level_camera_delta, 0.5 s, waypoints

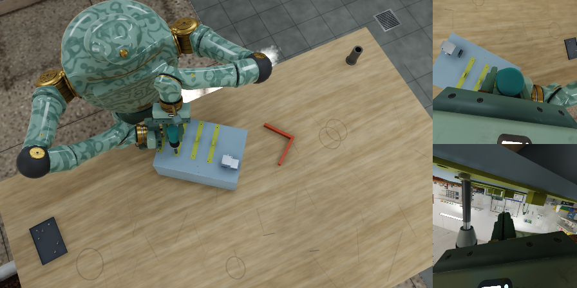R -129 1193 451, 96 20 17, -24 40 89, 2. L -139 1086 386, -3 86 -50, -100 -5 -3, 34. Base. Camera 1384, 0 95 32, 100 0 0

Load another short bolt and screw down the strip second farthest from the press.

R500500500500500500498 L500501500500502499468
